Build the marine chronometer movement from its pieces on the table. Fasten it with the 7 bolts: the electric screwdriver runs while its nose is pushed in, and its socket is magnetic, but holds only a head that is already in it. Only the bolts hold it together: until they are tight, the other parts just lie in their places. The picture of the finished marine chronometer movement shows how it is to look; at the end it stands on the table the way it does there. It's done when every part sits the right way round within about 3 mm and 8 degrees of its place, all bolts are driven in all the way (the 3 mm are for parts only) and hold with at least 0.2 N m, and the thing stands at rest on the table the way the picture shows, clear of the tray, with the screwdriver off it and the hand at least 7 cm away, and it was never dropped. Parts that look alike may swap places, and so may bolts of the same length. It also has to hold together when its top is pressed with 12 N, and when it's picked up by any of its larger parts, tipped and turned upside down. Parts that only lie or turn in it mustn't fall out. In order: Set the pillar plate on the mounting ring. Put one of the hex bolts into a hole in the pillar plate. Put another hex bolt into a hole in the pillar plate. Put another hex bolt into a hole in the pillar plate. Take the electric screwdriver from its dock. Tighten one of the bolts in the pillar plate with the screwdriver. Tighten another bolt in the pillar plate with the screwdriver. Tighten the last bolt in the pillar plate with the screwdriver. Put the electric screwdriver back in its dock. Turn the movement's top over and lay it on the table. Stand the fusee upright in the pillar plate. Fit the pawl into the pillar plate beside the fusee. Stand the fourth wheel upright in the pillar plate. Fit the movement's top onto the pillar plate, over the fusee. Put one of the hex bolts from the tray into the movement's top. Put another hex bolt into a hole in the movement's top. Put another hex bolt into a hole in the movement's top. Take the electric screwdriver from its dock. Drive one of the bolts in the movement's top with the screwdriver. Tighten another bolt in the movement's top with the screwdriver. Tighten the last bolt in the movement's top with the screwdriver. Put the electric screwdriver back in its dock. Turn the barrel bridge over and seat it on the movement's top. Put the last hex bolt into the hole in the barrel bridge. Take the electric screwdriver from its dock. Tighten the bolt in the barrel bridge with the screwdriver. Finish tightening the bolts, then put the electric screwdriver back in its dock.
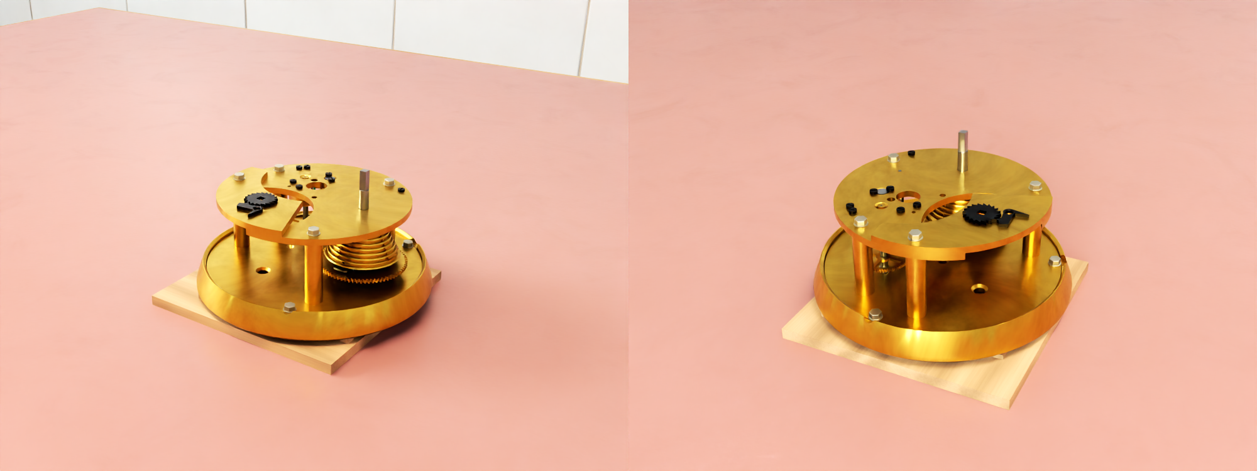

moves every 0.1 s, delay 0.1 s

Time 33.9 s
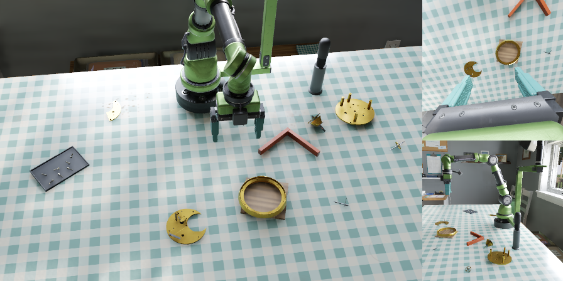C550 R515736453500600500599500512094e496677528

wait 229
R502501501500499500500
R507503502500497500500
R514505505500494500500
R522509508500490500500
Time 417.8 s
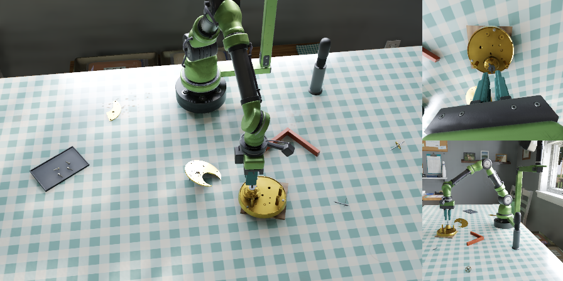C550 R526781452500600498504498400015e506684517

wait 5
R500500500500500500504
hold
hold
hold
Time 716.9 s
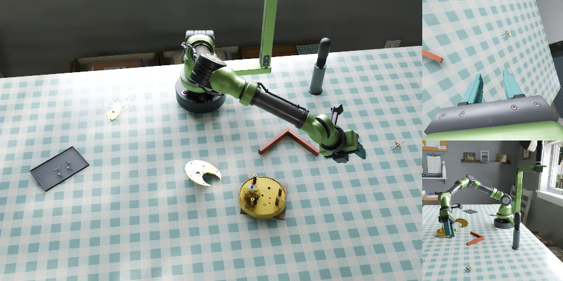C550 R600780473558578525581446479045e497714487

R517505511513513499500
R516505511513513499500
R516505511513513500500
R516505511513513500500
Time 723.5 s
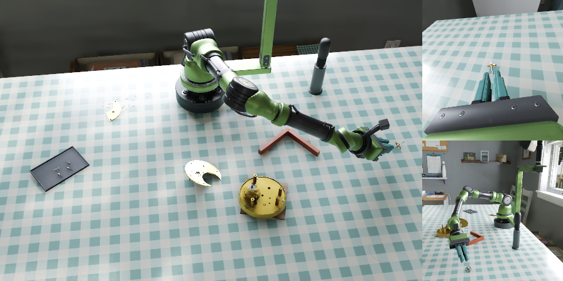C550 R632796494576554535542500409012e518733486

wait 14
R501500501
R502501501e501504499
R504503502
R506504503
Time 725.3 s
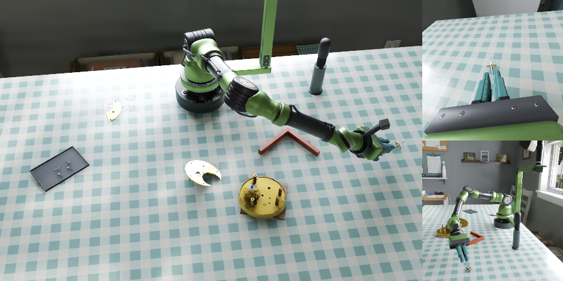C550 R632796495576554535542500409012e518734486

R508506505
R509508505
R510508505
R508506503
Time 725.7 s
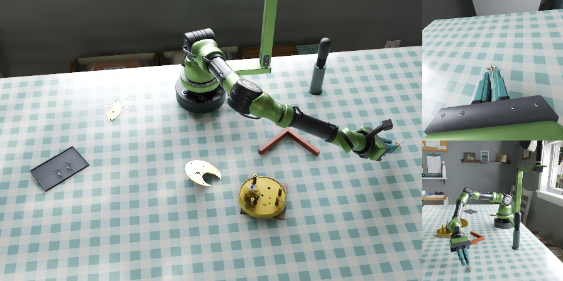C550 R635799497576554536542500409012e521736487

R505504502
R503503502
R503502500
hold
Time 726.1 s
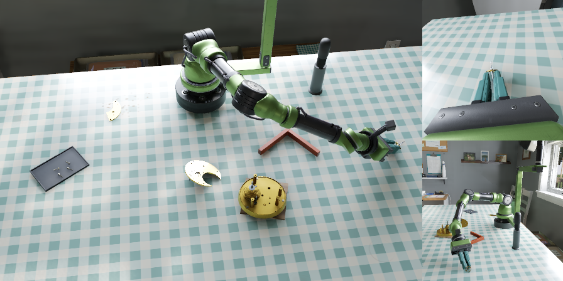C550 R638801498576554535542500409012e524738487

R502502500500500500489
hold
hold
hold
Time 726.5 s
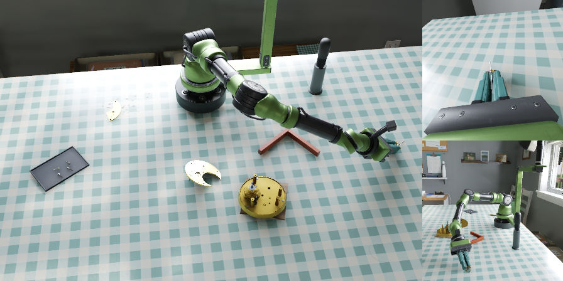C550 R638801497576554536542500409005e524738488

hold
hold
hold
hold
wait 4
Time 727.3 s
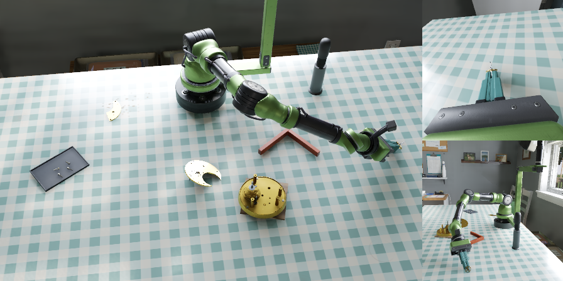C550 R638801497576554536542500409002e524738488

hold
hold
hold
hold
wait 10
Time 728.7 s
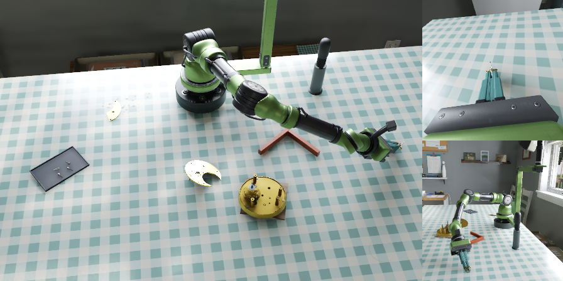C550 R639801497576554536542500409002e524738488

hold
R500501501
R500498501
R500494501
R498489498498500500500
R494486493495499500500
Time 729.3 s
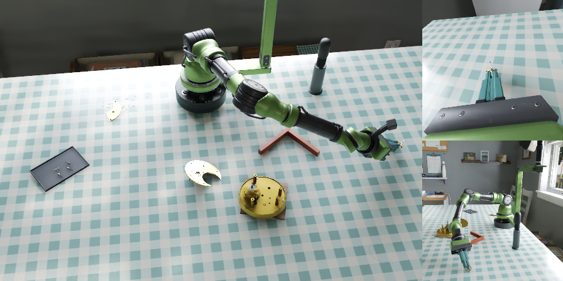C550 R638798498576555535542499409002e524736488

R488484488491499501500
R484485485488498501500
R480488483486497502500
R477491481484497502500
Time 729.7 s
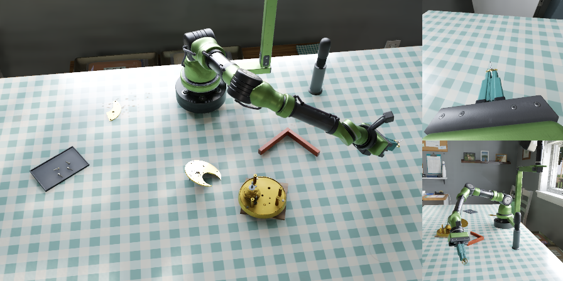C550 R633793492575560528545487411002e520728488

R476492480482496502500
R474493480482496503500
R473493481483496503500
R473493481483496503500
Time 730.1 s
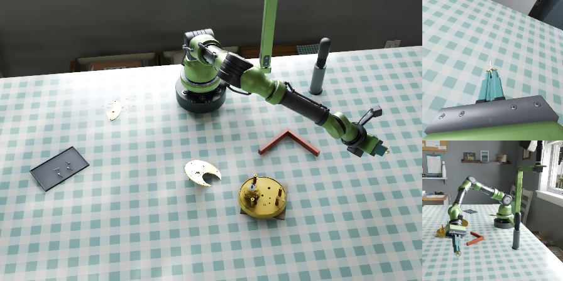C550 R622789484571568515550466420002e514716490

R474493481483496504500
R474494482483496505500e487479510
R473495483483495505500
R473495484484495505500
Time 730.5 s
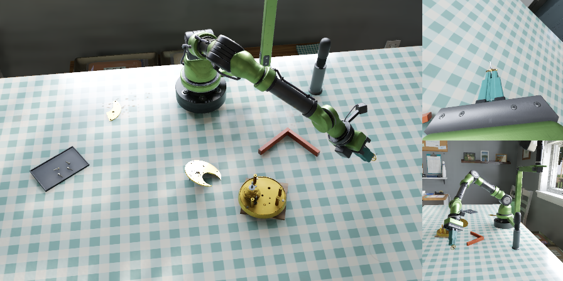C550 R609786474566575499558448437002e506704495

R473494484484495505500
R473494484484495505500
R473496484484495506500
R473497484484495506500
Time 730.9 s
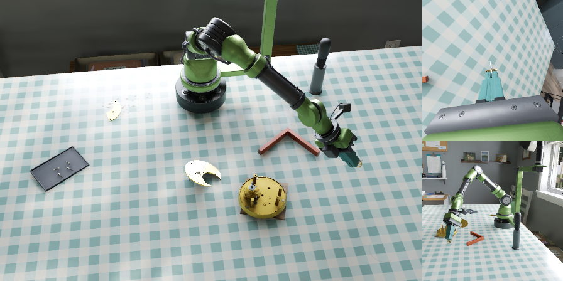C550 R598784468562578487566441453002e503698500

R472497485484495506500
R472497487484495507500
R473496487484495508500
R473495487484496508500
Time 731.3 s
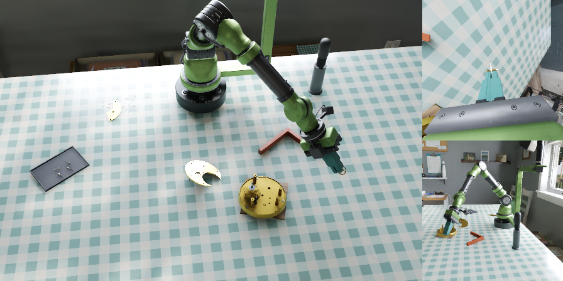C550 R585782461555578471575439477002e501688509

R473496488484495508500
R473496488485495508500
R473496489485496509500
R472496490485496509500
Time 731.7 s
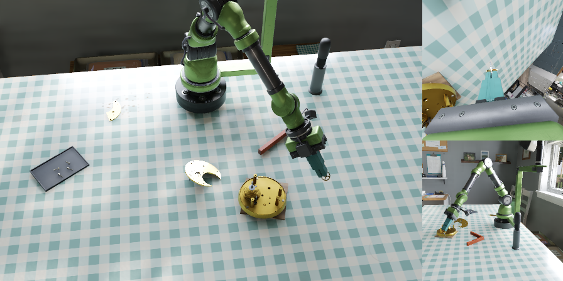C550 R573780456548576456584445496002e505682520

R473496490485495509500
R473497490486496510500
R472496490486496510500
R471496490486496510500
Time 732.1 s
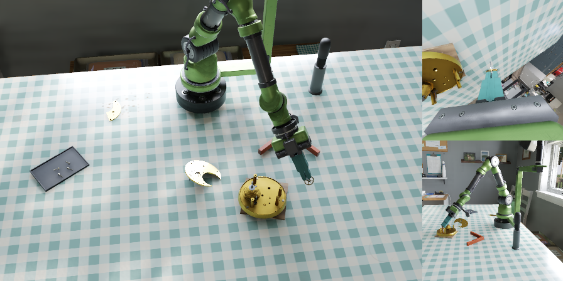C550 R563779452542572445589457511002e511680528

R471496491485497510500
R472496492485497511500
R473497492486497512500
R473499493487497511500e510503505
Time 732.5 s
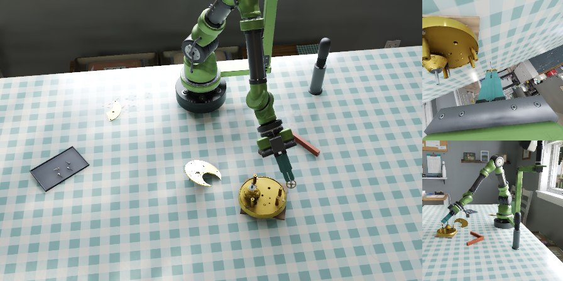C550 R550777449535564432594475525002e518680536

R475501494488497510500e508504499
R478505495489498510500e509506495
R484512497492499508500
R490517498495499505500e512511485
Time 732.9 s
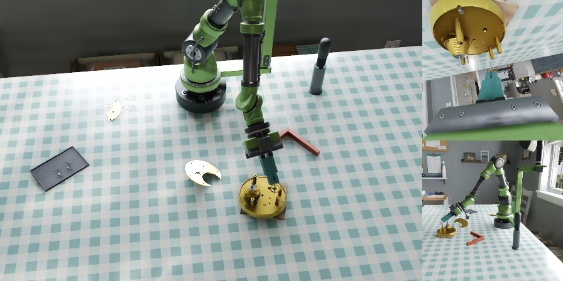C550 R540778446529556423595494531002e522682536

R495520499497500502500e509511482
R499519499
R501514500
R501509500
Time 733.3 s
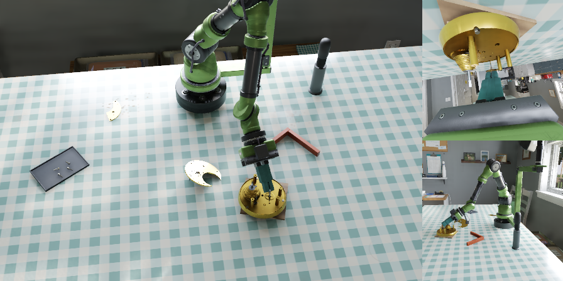C550 R539787446527554421595498531002e528688529

hold
hold
R500500500
hold
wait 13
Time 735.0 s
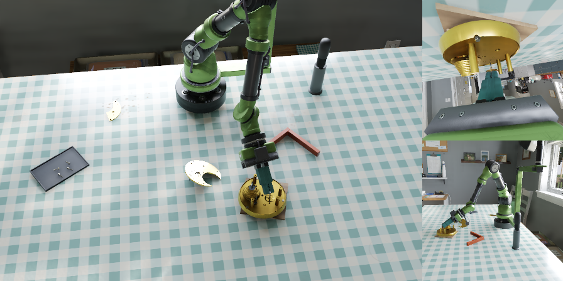C550 R539788446527554421595498531002e529688528

hold
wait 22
R500501500
R500502500500499500500
R501502500
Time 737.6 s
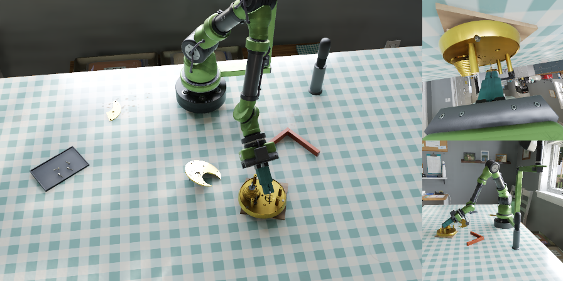C550 R539788446527554421595498531002e529688528

R501502500
R501503500
R500503500
R500504500
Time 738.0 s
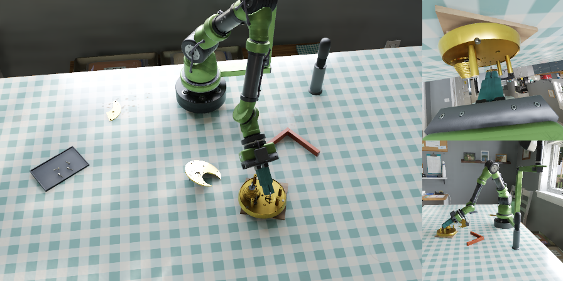C550 R539789446528554421595498532002e529689527

R500505500501500500500
hold
hold
hold
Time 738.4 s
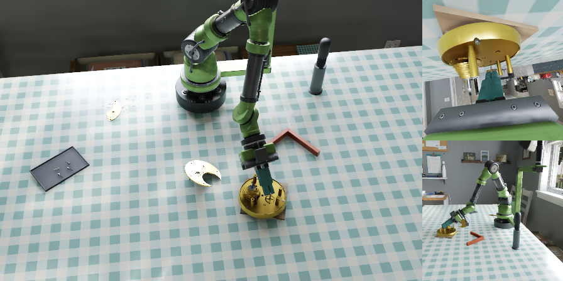C550 R539789445528553420595498532002e529689527

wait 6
R501505501
hold
R501504501
hold
R501503501
hold
hold
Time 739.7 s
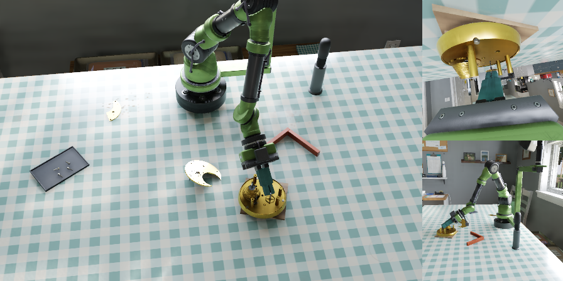C550 R539789445528554420595498532002e529689527

R501502501
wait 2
R500502501
hold
R499501502
R499501501
R499501500
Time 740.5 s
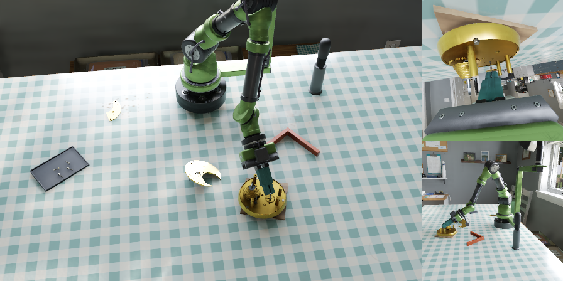C550 R539789446528554421595498532002e529689527

R499501499
hold
R500500499
hold
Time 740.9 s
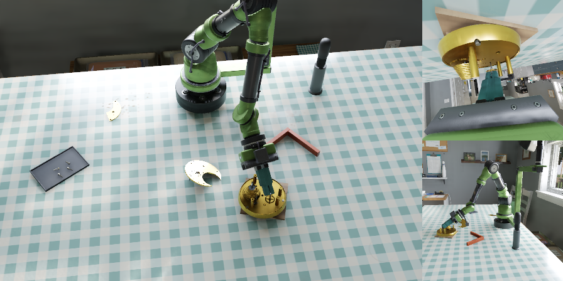C550 R539789446528554421595498532001e529689527

R500499499
R501499499
hold
R501500500
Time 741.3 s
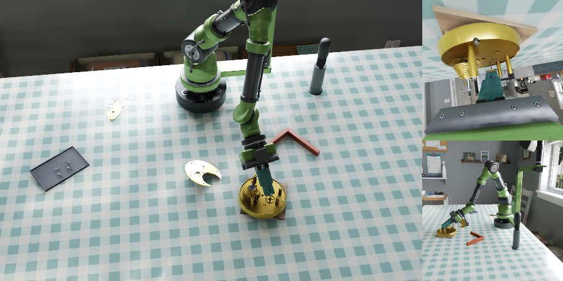C550 R539789445528555421595498532001e529689527

R501500501
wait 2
R500500501
hold
R499501500
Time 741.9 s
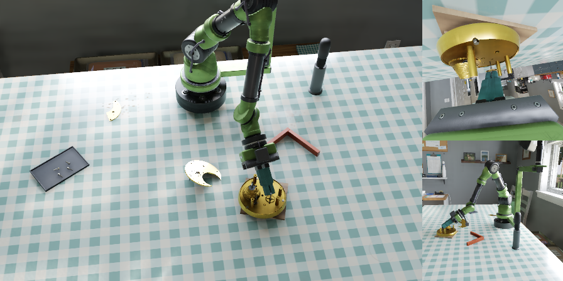C550 R539789446528554421595498532002e529689527

hold
R499501500
R499501500
hold
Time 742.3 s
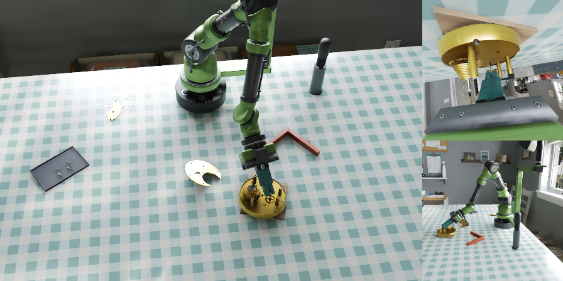C550 R539789446528554421595498532002e529689527

hold
hold
hold
hold
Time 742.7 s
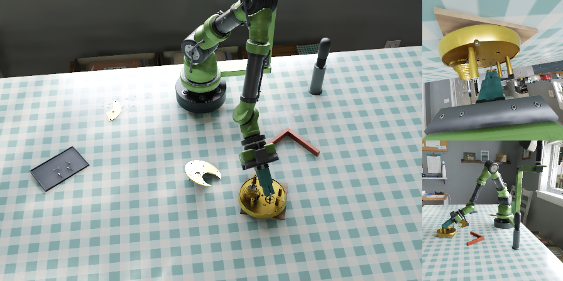C550 R539789446528554421595498532001e529689526

hold
hold
hold
R500501500
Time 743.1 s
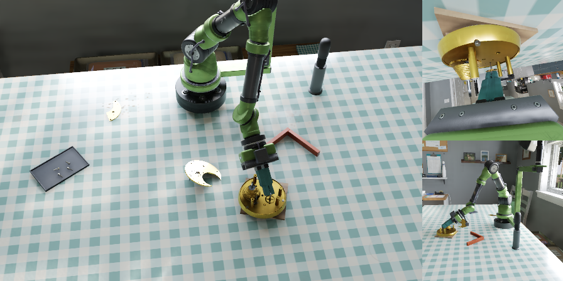C550 R539789446528554421595498532001e529689526

R500502500
R500503500
R500503500
R500503500
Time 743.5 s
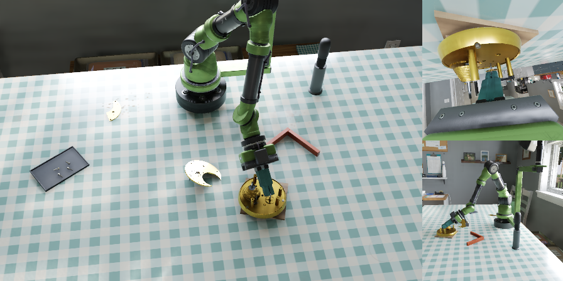C550 R539790446528554421595498532001e529690526

R500504500
R500504500
R500503500
R500503500
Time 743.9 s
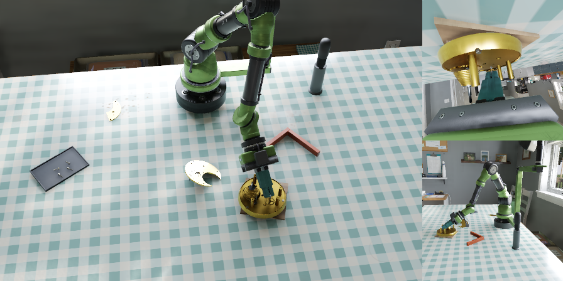C550 R539792446528554421595498532002e531691525

hold
R500503500
hold
hold
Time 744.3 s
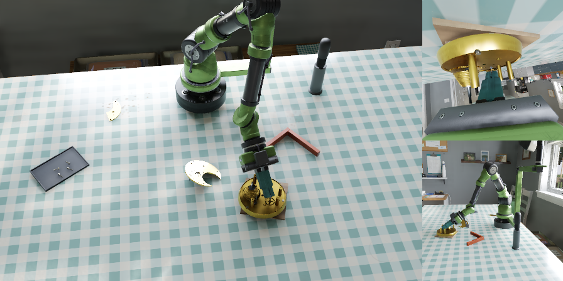C550 R539792445528554421595498532001e531691525

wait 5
R499503501
hold
hold
hold
R500502501
hold
R500501501
hold
R499501501
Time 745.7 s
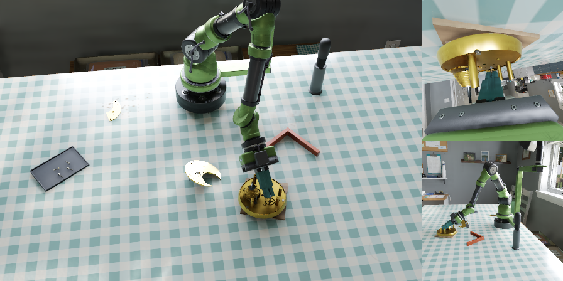C550 R539792445528554421595498532002e531691525

hold
hold
hold
R499501500
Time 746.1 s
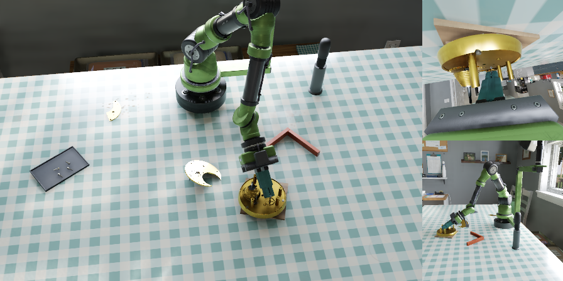C550 R539792446529554421595498532002e531691525

hold
R499502500
R500503500
hold
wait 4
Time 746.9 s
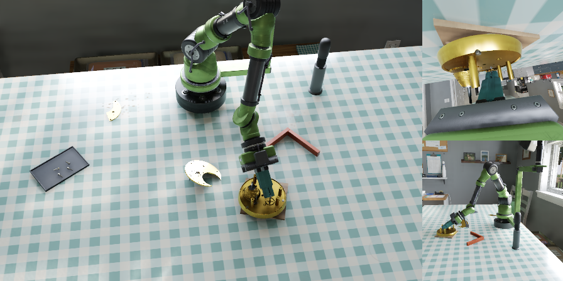C550 R539792446528554421595498532001e531691525

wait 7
R499502500
hold
R500501500
hold
R500501501
hold
R499501501
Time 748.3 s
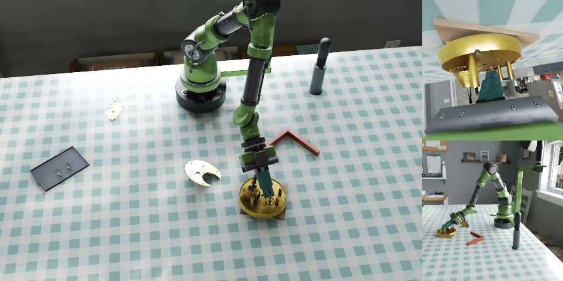C550 R539792446528554421595498532002e531691525

hold
R499501500
R500501499
hold
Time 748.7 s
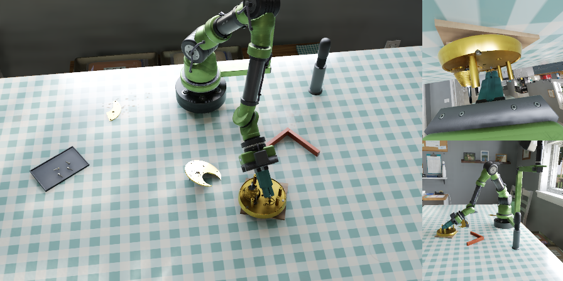C550 R539792446528554421595498532001e531691525

R500502500
hold
hold
R500503500
hold
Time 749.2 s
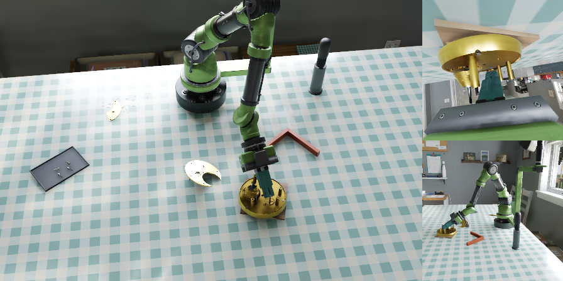C550 R539792446528554421595498532001e531691525

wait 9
R500502500
hold
R500501500
hold
hold
R500501501
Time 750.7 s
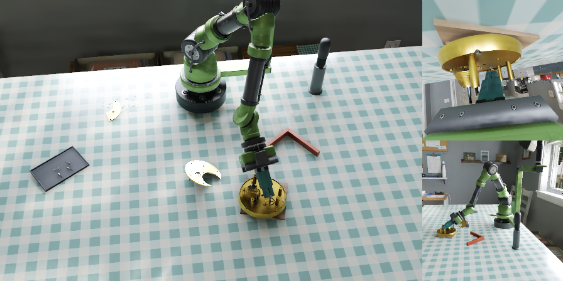C550 R539792446528554421595498532002e531691525

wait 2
R500501500
hold
R500501499
hold
